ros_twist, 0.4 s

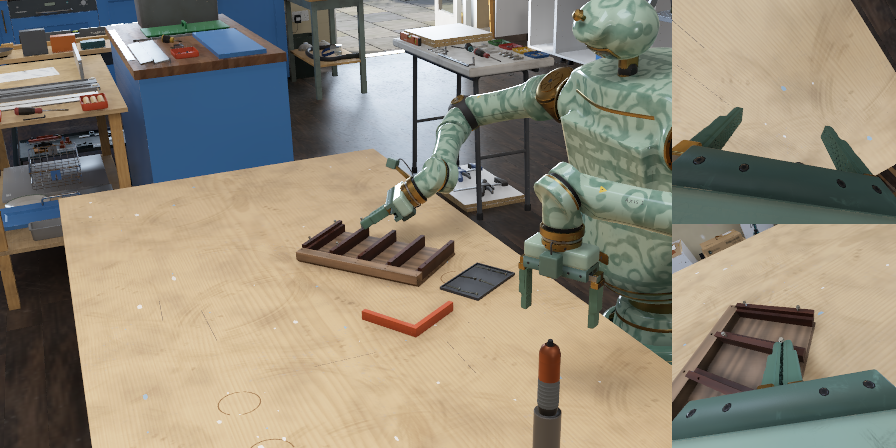R 547 -378 813, 76 -35 -55, -42 -91 0, 2. L 472 330 902, 0 0 -100, -50 86 0, 110. Base. Camera 1199 1435 1598, -28 -88 -38, -94 32 -6

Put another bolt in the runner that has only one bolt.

right_twist: {linear: {x: 0.001, y: 0.000, z: 0.001}, angular: {x: 0.00, y: 0.00, z: 0.00}}
right_gripper: {position: 0.016}
left_twist: {linear: {x: 0.000, y: 0.000, z: 0.000}, angular: {x: 0.00, y: 0.00, z: 0.00}}
left_gripper: {position: 0.110}
cmd_vel: {linear: {x: 0.000, y: 0.000}, angular: {z: 0.000}}
